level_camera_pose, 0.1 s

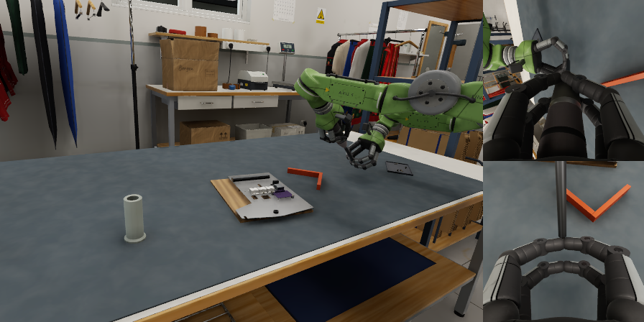R 437 341 1059, -59 72 -36, -52 0 85, 0, tips 18 -5 130, 18 6 130, -18 6 131, -18 -6 131. L 349 222 1004, 58 67 46, -57 74 -35, 0, tips 22 3 141, 18 -10 143, -18 -9 143, -18 17 145. Base. Camera 404, 2 31 95, 100 -6 0
R609585515441572464448500585000t500500500i500500500m500500500r500500500 L587555501558567546443574465000t500500500i500500500m500500500r500500500 B500500500

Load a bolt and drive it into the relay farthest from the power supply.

R609585515440572464448500585000t500504497i500491495m500491494r500509495 L588556501558567546443574465000t496493495i500522488m500520488r500472486
